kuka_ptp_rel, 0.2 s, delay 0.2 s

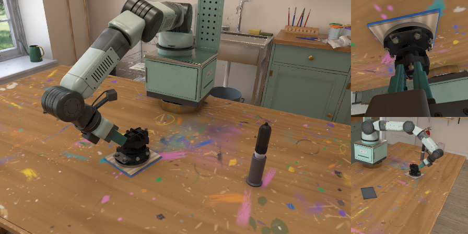R joints -12 78 -25 51 32 98 3, 500 28 101, -65 17 -74, -26 -96 1, 16. Camera 1057 463 545, -80 -37 -47, -43 90 3

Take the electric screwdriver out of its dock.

PTP_REL {A1 -3.95, A2 -5.62, A3 0.92, A4 7.60, A5 -0.49, A6 -5.52, A7 -3.44}
GRIP(57.9)
